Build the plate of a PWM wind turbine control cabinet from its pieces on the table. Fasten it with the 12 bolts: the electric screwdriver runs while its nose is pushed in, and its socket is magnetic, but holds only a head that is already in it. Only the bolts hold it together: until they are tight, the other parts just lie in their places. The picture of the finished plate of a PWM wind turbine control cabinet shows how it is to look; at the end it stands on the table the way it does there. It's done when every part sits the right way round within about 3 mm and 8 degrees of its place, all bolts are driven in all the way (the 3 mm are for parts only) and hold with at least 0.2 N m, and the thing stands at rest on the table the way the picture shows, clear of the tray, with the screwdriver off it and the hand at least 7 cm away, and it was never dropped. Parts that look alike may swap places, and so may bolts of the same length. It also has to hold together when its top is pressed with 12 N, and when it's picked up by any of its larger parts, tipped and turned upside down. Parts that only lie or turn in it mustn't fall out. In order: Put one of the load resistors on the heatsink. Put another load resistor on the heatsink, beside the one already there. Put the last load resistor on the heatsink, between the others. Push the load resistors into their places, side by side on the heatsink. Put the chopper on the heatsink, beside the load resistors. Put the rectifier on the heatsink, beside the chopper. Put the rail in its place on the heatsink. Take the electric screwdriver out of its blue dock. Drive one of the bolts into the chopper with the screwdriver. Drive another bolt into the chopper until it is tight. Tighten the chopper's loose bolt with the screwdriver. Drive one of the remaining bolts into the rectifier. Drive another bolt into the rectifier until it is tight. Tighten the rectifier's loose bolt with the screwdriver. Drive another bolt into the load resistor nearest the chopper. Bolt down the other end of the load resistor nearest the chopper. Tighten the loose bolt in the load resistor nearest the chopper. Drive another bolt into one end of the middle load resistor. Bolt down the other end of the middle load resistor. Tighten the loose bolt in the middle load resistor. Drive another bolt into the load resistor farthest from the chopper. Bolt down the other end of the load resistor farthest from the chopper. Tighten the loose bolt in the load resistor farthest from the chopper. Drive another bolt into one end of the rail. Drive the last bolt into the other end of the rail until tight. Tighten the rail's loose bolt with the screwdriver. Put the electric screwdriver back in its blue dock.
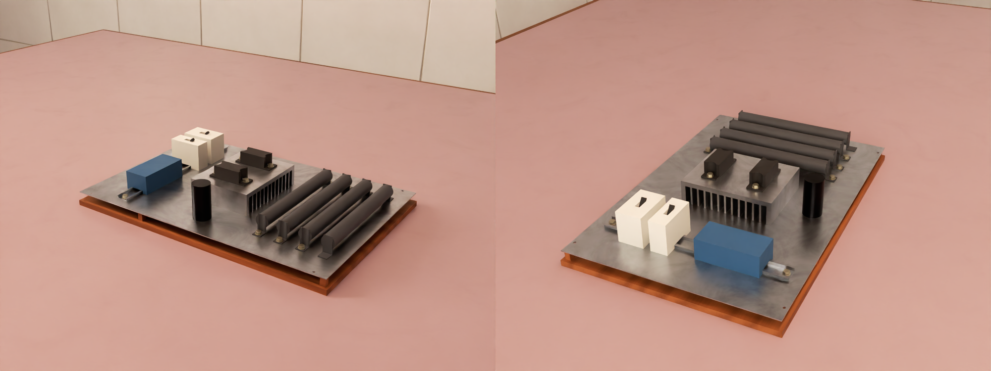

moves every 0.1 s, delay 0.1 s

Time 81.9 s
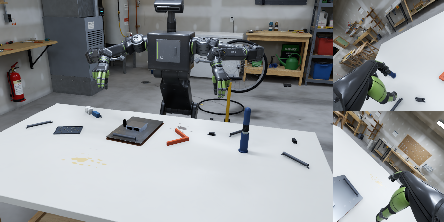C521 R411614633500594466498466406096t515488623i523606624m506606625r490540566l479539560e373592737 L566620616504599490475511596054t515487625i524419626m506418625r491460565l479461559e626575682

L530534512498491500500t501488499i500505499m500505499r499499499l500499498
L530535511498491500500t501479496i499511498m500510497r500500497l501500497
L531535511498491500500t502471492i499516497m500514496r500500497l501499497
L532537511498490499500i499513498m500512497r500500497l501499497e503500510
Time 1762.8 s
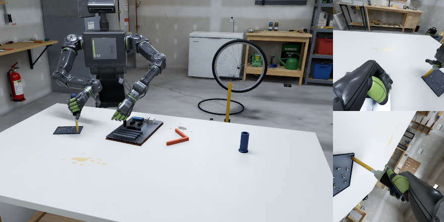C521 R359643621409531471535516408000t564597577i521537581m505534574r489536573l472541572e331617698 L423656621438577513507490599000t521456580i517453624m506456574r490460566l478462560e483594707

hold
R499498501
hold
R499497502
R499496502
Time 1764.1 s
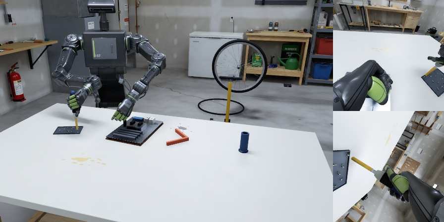C521 R358638621409531471535515408000t564597577i521537581m505534574r489536573l472541572e330616697 L423656621438577513507490599000t521456580i517453624m506456574r490460566l478462560e483594707

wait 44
R498499502499500498500e497498499
R494500504498499495500
R489502506496498492500
R484505507495497489500
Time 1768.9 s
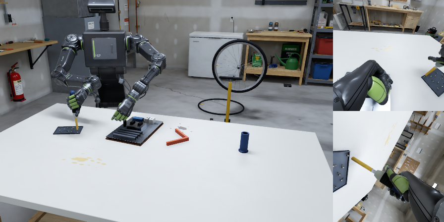C521 R358639621411533470536513408000t564597577i521537581m505534574r489536573l472541572e328616697 L423656621437577513507490599000t521456580i517453624m506456574r490460566l478462560e483594707

R482506508494497486500
R481507508494497485500
R481507508493497485500
R481509508493497485500
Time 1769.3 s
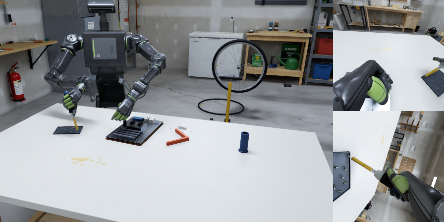C521 R351643624420546462541498409000t564597577i521537581m505534574r489536573l472541572e315620703 L423656621438577513507490599000t521456580i517453624m506456574r490460566l478462560e483594707

R482510507493497484500
R483512506493497484500m500501495
R484513506493497485500e473503520
R484513505493496485500
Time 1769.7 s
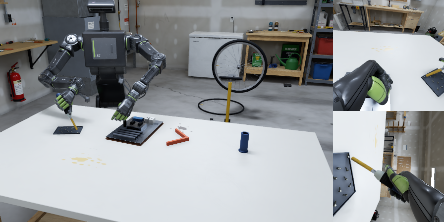C521 R344648626434559453543479412000t564597577i521537581m505534574r489536573l472541572e301624712 L423656621438577513507490599000t521456580i517453624m506456574r490460566l478462560e483594707

R485513504493496485500r499501495
R486515503493497485500i500499496
R487516503492497485500
R487517503493497485500m500501495r500501495
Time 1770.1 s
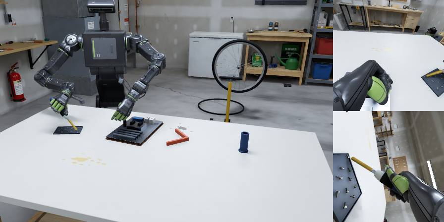C521 R338656627451567444540460418000t564597577i521537581m505534574r489535573l472541572e291625721 L423656621438577513507490599000t521456580i517453624m506456574r490460566l478462560e483594707

R488516502493497485500
R491516501493497486500
R494515501494497488500m500501495l500500498
R496512501496497490500i500499496
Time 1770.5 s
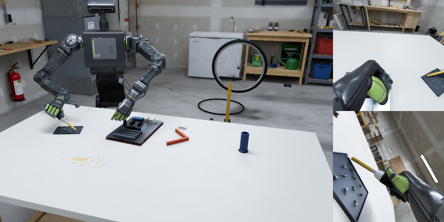C521 R334664627469569435534444425000t564597577i521537581m505534574r489535573l472541572e287628730 L423656621438577513507490599000t521456580i517453624m506456574r490460566l478462560e483594707

R497508502497498492500e500502505
R499503502m500501495r500501495
hold
hold
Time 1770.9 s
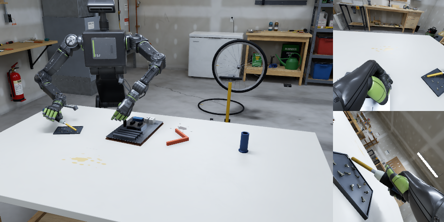C521 R332668627479569431529437428000t564597577i521536581m505534573r489535573l472541572e286629733 L423656621438577513507490599000t521456580i517453624m506456574r490460566l478462560e483594707

R500498501m500501495l500500498
Ri500499496
hold
Rm500501495
hold
Rl500500498
hold
Rm500501495
Rr500501495
hold
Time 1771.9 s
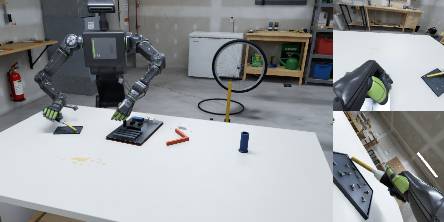C521 R333668627478569431529437428000t564597577i521536580m505533573r489535573l472541572e287629733 L423656621438577513507490599000t521456580i517453624m506456574r490460566l478462560e483594707

Ri500499496
Rm500501495
hold
hold
Rm500501495l500500498
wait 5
Rm500501495
hold
hold
Ri500499496
hold
hold
Rl500500498
Rr500501495
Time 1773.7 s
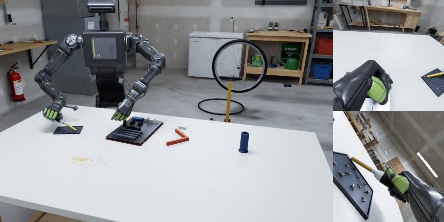C521 R333668627478569431529437428000t564597577i521536580m505533572r489534572l472540572e287629733 L423656621438577513507490599000t521456580i517453624m506456574r490460566l478462560e483594707

hold
Rm500501495
hold
hold
Rm500501495l500500498
hold
hold
Ri500499496
Rm500501495
hold
hold
Rr499501495l500500498
hold
Rm500501495
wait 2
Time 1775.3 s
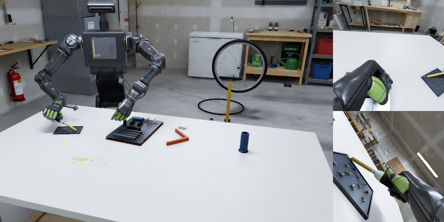C521 R333668627478569431529437428000t564597577i521535580m505532571r489534572l472540571e287629733 L423656621438577513507490599000t521456580i517453624m506456574r490460566l478462560e483594707

R502500500m500501495r500501495
R503502499
R503503499500501500500
R503502499i500499496l500500498
R502502500m500501495
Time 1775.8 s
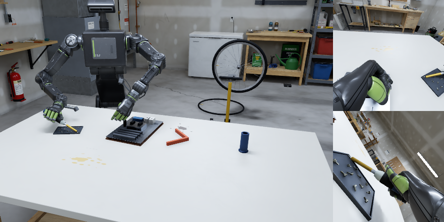C521 R333670626478569431529437428000t564597577i521535580m505532571r489533572l472540571e288630733 L423656621438577513507490599000t521456580i517453624m506456574r490460566l478462560e483594707

R501502500
Rr500501494
Rm500501495
R501499500
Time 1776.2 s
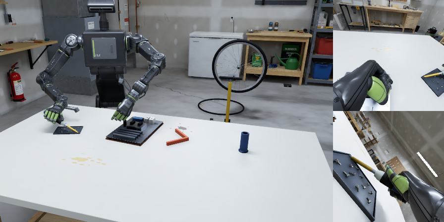C521 R334671626478569431528436428000t564597577i521535580m505532570r489533571l472539571e289631732 L423656621438577513507490599000t521456580i517453624m506456574r490460566l478462560e483594707

R501499499m500501495
Ri500499496
Rm500501495
hold
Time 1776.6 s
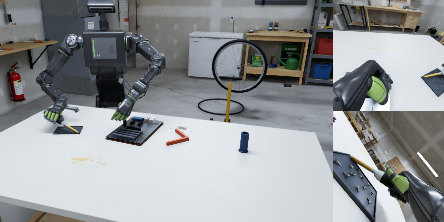C521 R334671625479569431528436428000t564598577i521535579m506531570r489533571l472539571e290631732 L423656621438577513507490599000t521456580i517453624m506456574r490460566l478462560e483594707

Ri500499496
Rm500501495
hold
hold
Rl500500498
Rm500501495
hold
hold
Ri500499496
Rm500501495
hold
hold
hold
hold
Rm500501495
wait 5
R501500502504502500500
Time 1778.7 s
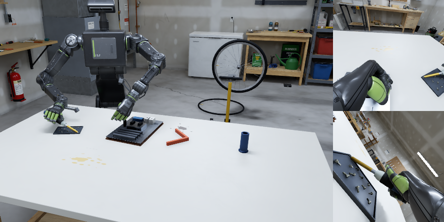C521 R334671625479569431528436428000t564598577i521534579m506531569r489533571l473539571e290631732 L423656621438577513507490599000t521456580i517453624m506456574r490460566l478462560e483594707

R501501502507504499500
R501501503508505498500
R501500503508505498500
R501500502508504499500i500499496m500501495
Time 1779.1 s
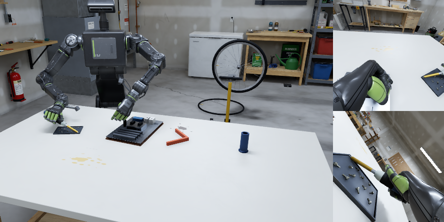C521 R334672626478575437523442422000t564598577i521534579m506531569r489533571l473539571e290631731 L423656621438577513507490599000t521456580i517453624m506456574r490460566l478462560e483594707

R501500503507504499500
R501499504506504500500
R501499504505503500500
R500499503504502500500
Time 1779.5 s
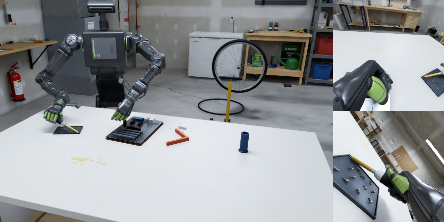C521 R334673628477581447517449415000t564598577i522534579m506531568r489533571l473539571e290630729 L423656621438577513507490599000t521456580i517453624m506456574r490460566l478462560e483594707

R500499502504502500500
R500499501503502500500
R500500500502501500500l500500497
R500500500504502500500m500501495
